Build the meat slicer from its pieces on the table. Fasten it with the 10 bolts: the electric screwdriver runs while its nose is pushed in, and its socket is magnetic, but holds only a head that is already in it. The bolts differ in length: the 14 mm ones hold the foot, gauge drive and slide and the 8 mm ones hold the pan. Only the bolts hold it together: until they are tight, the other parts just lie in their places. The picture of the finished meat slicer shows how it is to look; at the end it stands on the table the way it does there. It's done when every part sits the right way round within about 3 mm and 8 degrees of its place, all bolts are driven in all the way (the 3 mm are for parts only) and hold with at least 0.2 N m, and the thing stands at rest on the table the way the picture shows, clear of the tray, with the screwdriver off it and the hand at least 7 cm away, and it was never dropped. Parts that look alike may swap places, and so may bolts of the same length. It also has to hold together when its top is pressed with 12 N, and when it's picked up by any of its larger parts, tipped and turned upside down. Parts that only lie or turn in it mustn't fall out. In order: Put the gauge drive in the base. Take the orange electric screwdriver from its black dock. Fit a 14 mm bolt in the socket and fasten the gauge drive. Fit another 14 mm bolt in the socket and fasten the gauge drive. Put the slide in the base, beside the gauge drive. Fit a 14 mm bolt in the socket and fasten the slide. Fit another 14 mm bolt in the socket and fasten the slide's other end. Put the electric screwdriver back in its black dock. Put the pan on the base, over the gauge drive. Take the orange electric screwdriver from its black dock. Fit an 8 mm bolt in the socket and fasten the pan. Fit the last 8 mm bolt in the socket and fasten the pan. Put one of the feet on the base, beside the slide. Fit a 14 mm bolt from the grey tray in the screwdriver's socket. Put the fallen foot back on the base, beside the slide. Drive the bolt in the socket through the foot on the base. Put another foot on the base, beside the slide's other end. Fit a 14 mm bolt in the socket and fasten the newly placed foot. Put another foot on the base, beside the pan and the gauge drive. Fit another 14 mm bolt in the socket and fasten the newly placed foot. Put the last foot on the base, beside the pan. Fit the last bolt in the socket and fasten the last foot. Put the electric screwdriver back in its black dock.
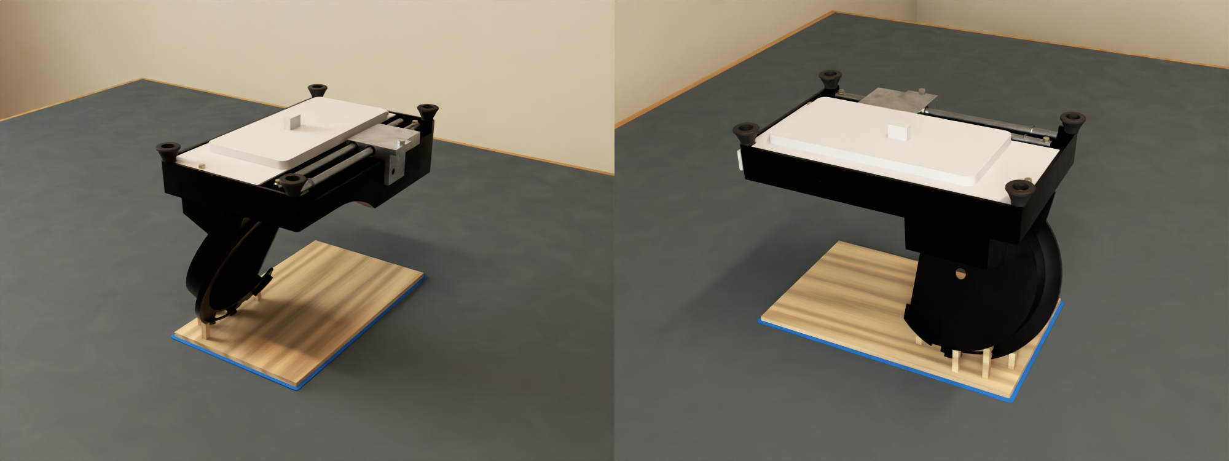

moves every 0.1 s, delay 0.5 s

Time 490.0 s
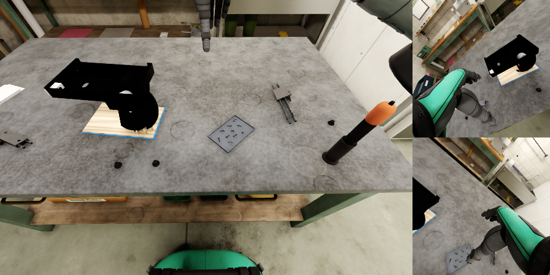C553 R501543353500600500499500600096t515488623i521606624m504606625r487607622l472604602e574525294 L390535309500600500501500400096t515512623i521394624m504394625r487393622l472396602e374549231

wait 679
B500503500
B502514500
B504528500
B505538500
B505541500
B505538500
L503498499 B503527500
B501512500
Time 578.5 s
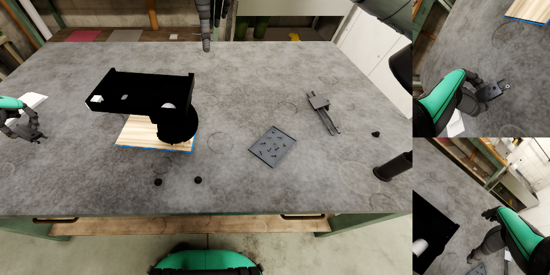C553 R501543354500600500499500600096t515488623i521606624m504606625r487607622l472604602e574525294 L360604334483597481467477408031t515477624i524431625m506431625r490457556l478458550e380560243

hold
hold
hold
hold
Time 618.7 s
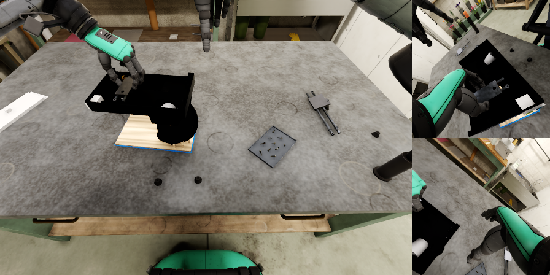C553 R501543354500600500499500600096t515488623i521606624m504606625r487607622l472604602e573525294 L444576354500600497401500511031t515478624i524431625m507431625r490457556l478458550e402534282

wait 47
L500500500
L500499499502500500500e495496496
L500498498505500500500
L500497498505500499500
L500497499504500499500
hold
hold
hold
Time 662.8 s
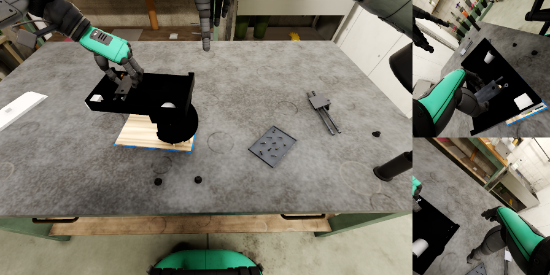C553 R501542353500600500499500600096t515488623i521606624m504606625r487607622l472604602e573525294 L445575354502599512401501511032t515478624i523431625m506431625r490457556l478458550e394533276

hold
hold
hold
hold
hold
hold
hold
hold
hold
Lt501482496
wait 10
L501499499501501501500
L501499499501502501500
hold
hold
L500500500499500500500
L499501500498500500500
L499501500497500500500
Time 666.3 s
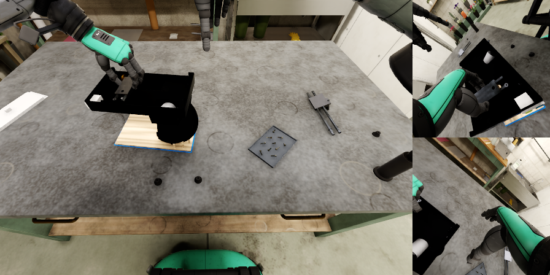C553 R501542353500600500499500600096t515488623i521606624m504606625r487607622l472604602e573525294 L445575354501600508401500513032t515478624i523431625m506431625r490457556l478458550e397533278

hold
hold
hold
hold
Li499508498
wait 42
L500500499501500500500
L500499499502500500500
L500498499504500500500
L500497499504500499500
L500497499504500499500
hold
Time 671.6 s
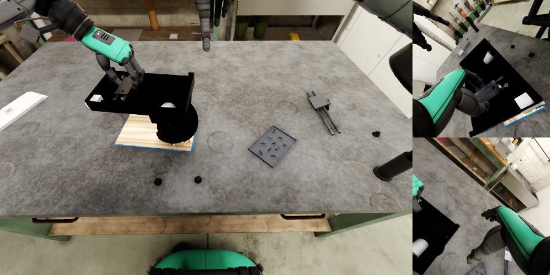C553 R501542353500600500499500600096t515488623i521606624m504606625r487607622l472604602e573525294 L445575354501600507401500513032t515478624i524431625m506431625r490457556l478458550e397533278

hold
hold
hold
hold
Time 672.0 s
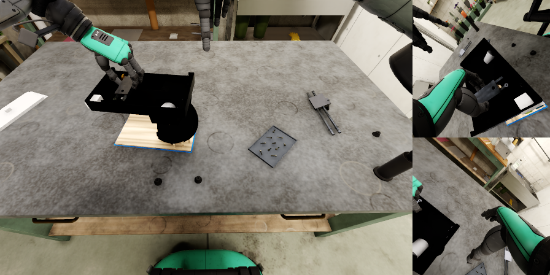C553 R501542353500600500499500600096t515488623i521606624m504606625r487607622l472604602e573525294 L445575354502599513401500513032t515478624i524431625m506431625r490457556l478458550e395534276

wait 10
Lt501482496
Lm500509497
hold
hold
hold
hold
hold
hold
hold
hold
hold
L500499500500501500500
hold
L500500499501501500500
hold
L500499499500500500500
L500499500499500500500
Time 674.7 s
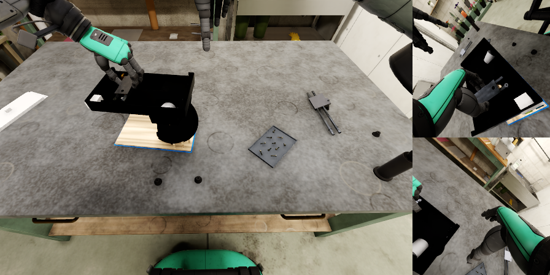C553 R501542353500600500499500600096t515488623i521606624m504606625r487607622l472604602e573525294 L445575354502599513401500513032t515478624i524431625m507431625r490457556l478458550e394534276

L500500500498500500500
L500501500498500500500
L500501500498500501500
L500501500498500501500
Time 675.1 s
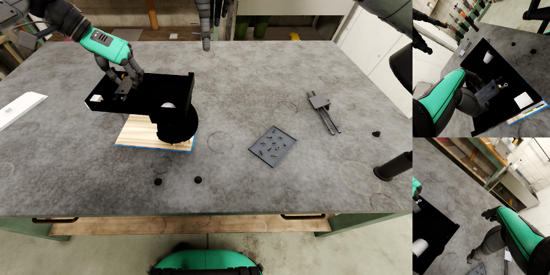C553 R501542353500600500499500600096t515488623i521606624m504606625r487607622l472604602e573525294 L445575354502599514401500514032t515478624i524431625m507431625r490457556l478458550e394534276

hold
L500501500499500500500
hold
hold
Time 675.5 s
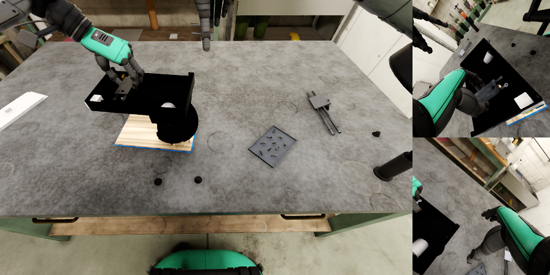C553 R501542353500600500499500600096t515488623i521606624m504606625r487607622l472604602e573525294 L445575354502599512401500514032t515478624i524431625m507431625r490457556l478458550e395534277

hold
hold
hold
hold
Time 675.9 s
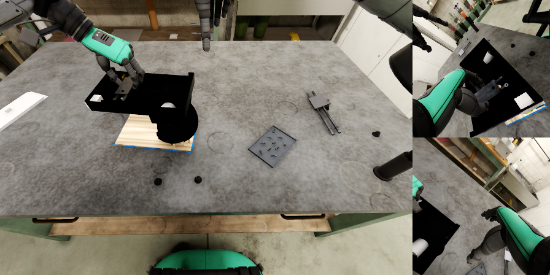C553 R501542353500600500499500600096t515488623i521606624m504606625r487607622l472604602e573525294 L445576354501600510401500513032t515478624i524431625m507431625r490457556l478458550e396534278

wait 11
Lt501482496
hold
hold
hold
hold
hold
hold
hold
L500500499501500500500
L500499499502500500500
L499498499504500500500
L499497498505500499500
L499496498504500499500
hold
Li499509498
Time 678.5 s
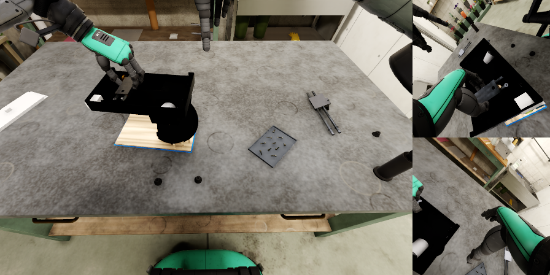C553 R501542353500600500499500600096t515488623i521606624m504606625r487607622l472604602e573525294 L445575354501599510401500513032t515478624i524431625m507431625r490457556l478458550e396534278

hold
hold
hold
hold
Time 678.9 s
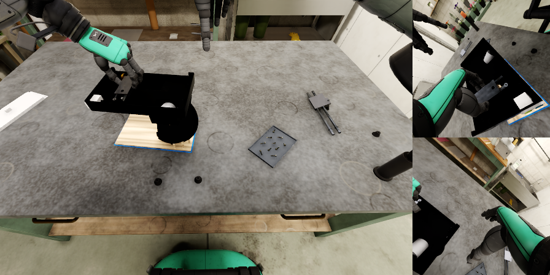C553 R501542353500600500499500600096t515488623i521606624m504606625r487607622l472604602e573525294 L445575354502599516401500513032t515478624i524431625m507431626r490457556l478458550e394534275

hold
hold
Lt502482496
hold
hold
hold
Lt501482496
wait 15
L500500499500501501500
L500501499499501501500
L500501500498500501500
L500501500497500500500e504496503
hold
L500501500498500500500
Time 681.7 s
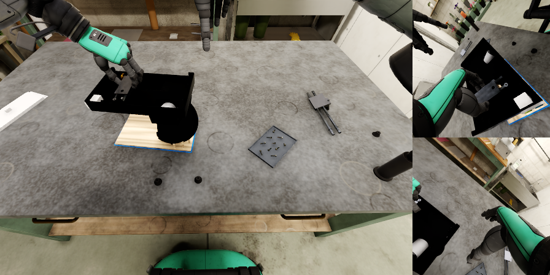C553 R501542353500600500499500600096t515488623i521606624m504606625r487607622l472604602e573525294 L445575354502599516401500513032t515478624i524431625m507431625r490457556l478458550e393534275

hold
hold
hold
hold
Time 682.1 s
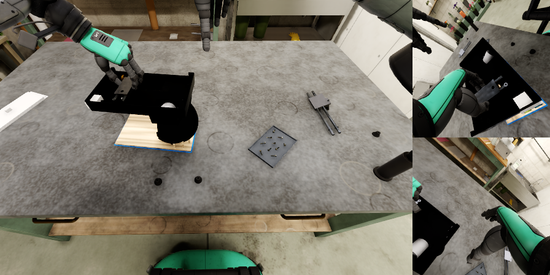C553 R501543353500600500499500600096t515488623i521606624m504606625r487607622l472604602e573525294 L444576354501599513401499514032t515478624i524431625m507431625r490457556l478458550e395534276

hold
hold
hold
hold
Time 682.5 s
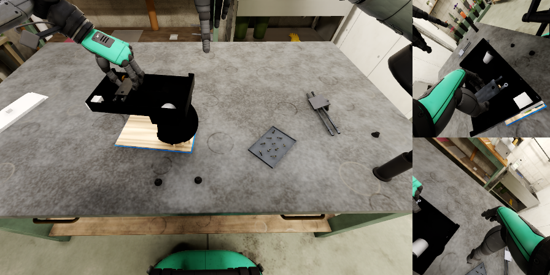C553 R501543354500600500499500600096t515488623i521606624m504606625r487607622l472604602e573525294 L444576354501599511401500514032t515478624i524431625m507431625r490457556l478458550e396533277

hold
hold
hold
hold
hold
hold
hold
hold
hold
hold
hold
hold
hold
hold
hold
hold
hold
hold
Lt500482496
hold
hold
hold
Lt501482496
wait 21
L500500500501500500500
L500499499503500500500
L500498499504500500500
L500496499504501499500
L500496499504501499500
hold
hold
hold
